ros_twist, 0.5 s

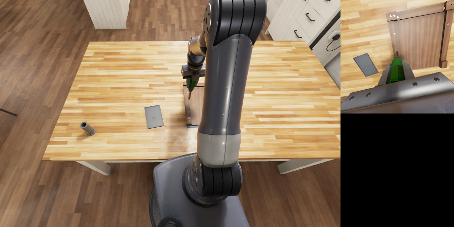R 520 -89 955, -1 0 -100, -6 -100 0, 30. Base. Camera 8 138 1580, 50 -11 -86, -22 -98 0

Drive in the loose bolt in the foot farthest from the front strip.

twist: {linear: {x: -0.185, y: 0.049, z: 0.007}, angular: {x: 0.00, y: 0.00, z: 0.00}}
gripper: {position: 0.000}
cmd_vel: {linear: {x: 0.000, y: 0.000}, angular: {z: 0.000}}
